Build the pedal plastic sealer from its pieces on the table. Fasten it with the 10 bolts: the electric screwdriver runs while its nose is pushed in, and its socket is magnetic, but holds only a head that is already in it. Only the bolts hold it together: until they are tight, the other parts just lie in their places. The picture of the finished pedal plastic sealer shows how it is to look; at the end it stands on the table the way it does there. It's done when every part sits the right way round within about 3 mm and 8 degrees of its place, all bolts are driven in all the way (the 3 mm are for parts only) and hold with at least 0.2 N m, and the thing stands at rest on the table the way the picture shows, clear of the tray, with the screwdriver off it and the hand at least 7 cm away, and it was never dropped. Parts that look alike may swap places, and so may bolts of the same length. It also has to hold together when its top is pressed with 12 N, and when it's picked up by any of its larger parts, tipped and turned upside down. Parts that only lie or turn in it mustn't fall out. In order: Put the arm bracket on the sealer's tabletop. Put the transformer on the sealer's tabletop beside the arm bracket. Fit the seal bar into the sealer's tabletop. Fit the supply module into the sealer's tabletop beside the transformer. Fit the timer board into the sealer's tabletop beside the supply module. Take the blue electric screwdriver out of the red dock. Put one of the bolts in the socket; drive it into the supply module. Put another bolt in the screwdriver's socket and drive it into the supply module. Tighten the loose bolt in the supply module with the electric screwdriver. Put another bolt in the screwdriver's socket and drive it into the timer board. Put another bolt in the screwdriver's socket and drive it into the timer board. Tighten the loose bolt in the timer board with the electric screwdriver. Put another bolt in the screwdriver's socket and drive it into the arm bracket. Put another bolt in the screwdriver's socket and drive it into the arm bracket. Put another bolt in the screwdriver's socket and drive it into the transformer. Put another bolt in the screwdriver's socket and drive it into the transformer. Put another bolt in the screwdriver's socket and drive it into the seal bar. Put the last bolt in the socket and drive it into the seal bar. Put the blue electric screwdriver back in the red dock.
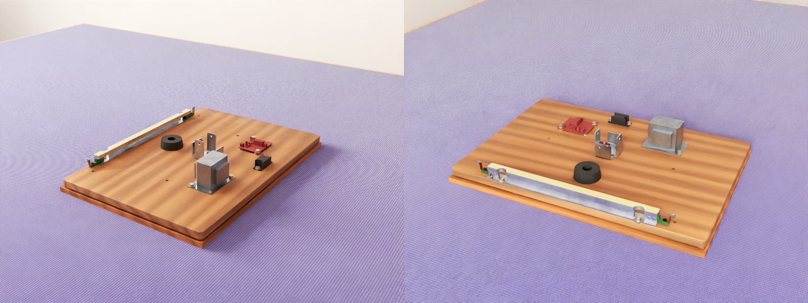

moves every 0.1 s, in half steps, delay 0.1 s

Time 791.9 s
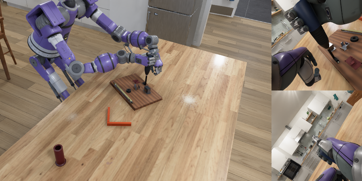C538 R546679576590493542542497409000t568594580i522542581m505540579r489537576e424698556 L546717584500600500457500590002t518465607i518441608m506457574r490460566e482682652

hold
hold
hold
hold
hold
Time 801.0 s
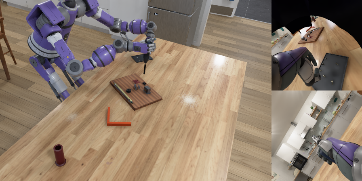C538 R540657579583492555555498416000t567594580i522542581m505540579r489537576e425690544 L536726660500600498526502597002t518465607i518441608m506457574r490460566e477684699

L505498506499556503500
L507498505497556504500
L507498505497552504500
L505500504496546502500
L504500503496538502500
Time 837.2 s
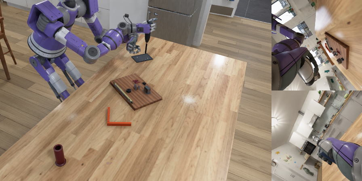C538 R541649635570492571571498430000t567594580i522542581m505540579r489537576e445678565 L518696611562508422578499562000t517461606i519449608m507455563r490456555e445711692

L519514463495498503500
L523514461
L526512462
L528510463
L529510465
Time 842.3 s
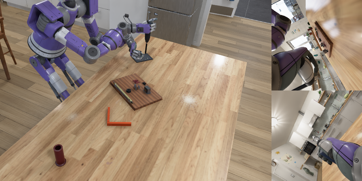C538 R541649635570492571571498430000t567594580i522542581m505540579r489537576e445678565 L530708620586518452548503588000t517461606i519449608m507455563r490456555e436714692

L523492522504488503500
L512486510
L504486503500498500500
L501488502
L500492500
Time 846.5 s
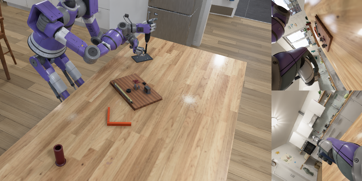C538 R541649635570492571571498430000t567594580i522542581m505540579r489537576e445678565 L533703623588519458543502590000t517461606i519449608m507455563r490456555e438713693

hold
hold
L501500502
hold
L502500504
hold
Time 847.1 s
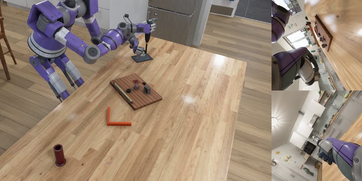C538 R541649635570492571571498430000t567594580i522542581m505540579r489537576e445678565 L533703623588519458543502590000t518461606i519449608m507455563r490456555e438713693

hold
R500498500499500503500 L498500501
hold
hold
L498498501
hold
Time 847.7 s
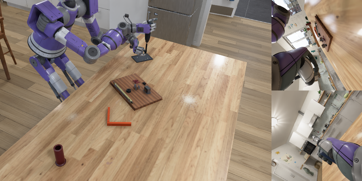C538 R541649635570492571571498430000t567594580i522542581m505540579r489537576e445678565 L533703623588519458543502590000t518461606i519448608m507455563r490456555e438713693

L501500497
L501500497
Lt500498499
hold
hold
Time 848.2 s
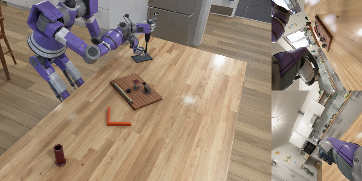C538 R541649635570492571571498430000t567594580i522542581m505540579r489537576e445678565 L533703623588519458543502590000t518461606i519449608m507455563r490456555e438713693

Lt500497499
hold
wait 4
Lt500496499i502506495
L500502500i502507495
L500504500
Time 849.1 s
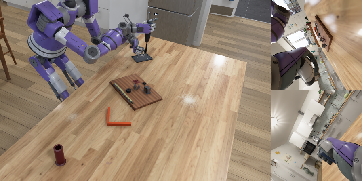C538 R541649635570492571571498430000t567594580i522542581m505540579r489537576e445678565 L533703623588519458543502590000t517461606i523449607m507455563r490456555e438713693

hold
Lt501496498i497501500m500500501r500501501
Lm500500502r500501502
Lm500500503r500501503
Lt501496498i499503498
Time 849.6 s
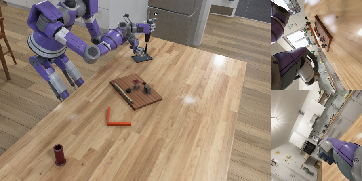C538 R541649635570492571571498430000t567594580i522542581m505540579r489537576e445678565 L533704623588519458543502590000t517460606i520451607m507455565r490457557e438713693

Lt502495498i500504498
Lt502494497m500500499
Li501505497m500500498r500500499
Li501506496r500500498
Lm500500498
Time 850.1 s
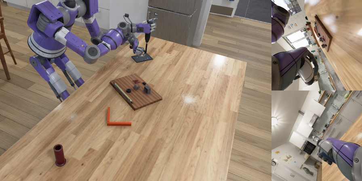C538 R541649635570492571571498430000t567594580i522542581m505540579r489537576e445678565 L533704623588519458543502590000t517460606i520451607m507455564r490458557e438713693

Lt502493496
Lr500499499
L501496497500494500500
L501494497500488500500
L499494498500486500500
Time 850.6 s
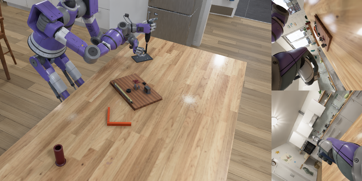C538 R541648635570493571571498430000t567594580i522542581m505540579r489537576e446678565 L533704623590519461539502592000t516460606i520451607m507455563r490457556e437713692

L498494501500490500500
L498496501500498500500
L498496501500504500500
L498498501500510500500
L498496501500516500500
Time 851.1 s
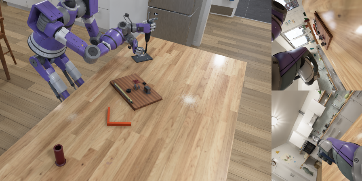C538 R541648635570493571571498430000t567594580i522542581m505540579r489537576e446677565 L533703623590519462538502592000t516460606i520451607m507455563r490457556e436713692

L498496501500518500500
L500496500500518500500
L502496499500512500500
L501496497500508500500
L501496497500502500500
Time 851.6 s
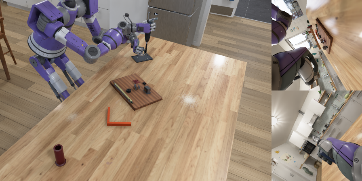C538 R541648635570493571571498430000t567594580i522542581m505540579r489537576e446677565 L533703623585519451550502587000t516460606i520451607m507455563r490457556e441711695

L502496499500496500500
L503496501500490500500
L501496502500486500500
L498496501500490500500
hold
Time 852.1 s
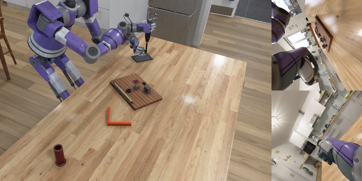C538 R541648635570493571571497430000t567594580i522542581m505540579r489537576e446677565 L533703623588519457543502590000t516460606i520451607m507455563r490457556e439712694

hold
hold
hold
hold
Lt502494497i501504497
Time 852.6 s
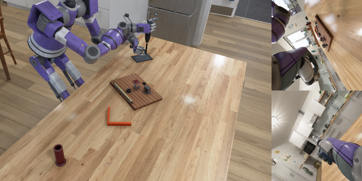C538 R541649635570493571571497430000t567594580i522542581m505540579r489537576e446677565 L533703623588519457543502590000t517460606i520451607m507455563r490457556e439712694

hold
hold
Lt501493496i500506496
Lt501493497
Lt501496498i499503498r500501501
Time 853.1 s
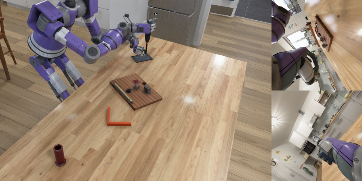C538 R541649635570493571571498430000t567594580i522542581m505540579r489537576e445678565 L533703623588519457543502590000t518459606i523452607m507455563r490457556e439712694

Lm500500502r500501502
Lt501495498i498503498
Lt501496498m500500502
L500502500i500503498m500500502r500501501
Lt501499499i499500499m500501504r500501503
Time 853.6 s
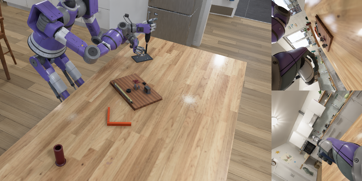C538 R541649635570492571571497430000t567594580i522542581m505540579r489537576e445678565 L533703623588519457543502590000t517459606i521451607m507455565r490458558e439712694

Lt500504500i498494500m500501507r500502506
Lt500506500i498491500m499501507r500502507
Li498491501m499500505r500501505
Lt500504501m500500502
Lt500501500m500500501
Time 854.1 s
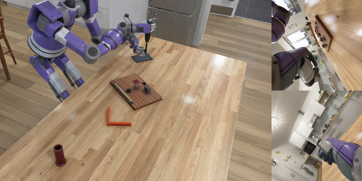C538 R541649635570492571571498430000t567594580i522542581m505540579r489537576e445678565 L533703623588519457543502590001t517465606i518441608m506457574r490460565e439712694

hold
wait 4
L494500501
L487502505
L481504512501498502500
L482504523500494509500
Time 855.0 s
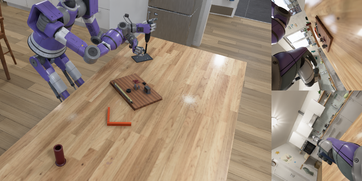C538 R541649635570492571571498430000t567594580i522542581m505540579r489537576e445678565 L531703624588520458543502590001t517465606i518441608m506457574r490460566e436712695

L490504534500490518500
L509502549499482534500
L528500555501478546500e527488509
L538496552502474553500
R500500500 L538496539504474556500
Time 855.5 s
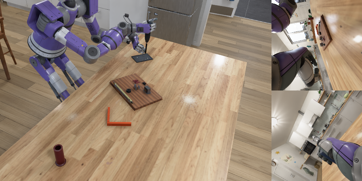C538 R541648635570492571571498430000t567594580i522542581m505540579r489537576e445678565 L534705636583547472526512596001t517465606i518441608m506457574r490460566e440710699

L533494517506476560500
L529490496506480560500
L528488485507482562500
L528490484509484561500e597456462
L528490484509484561500
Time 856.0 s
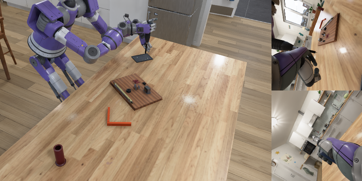C538 R541649635570492571571498430000t567594580i522542581m505540579r489537576e445678565 L541704637551585489501513599001t517465606i518441608m506457574r490460566e462701693

L529490483509484561500
L529490483509484558500
L526492485509484552500
L519494488505488540500
L512496492503492528500
